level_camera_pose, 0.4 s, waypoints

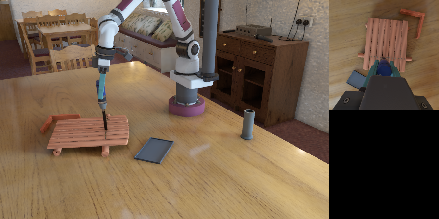R -237 368 972, -19 98 -2, -14 -1 99, 30. Camera 550, -1 41 91, 100 1 0
R441592493481598498486499599030

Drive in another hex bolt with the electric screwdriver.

R441592488479597509487488598020
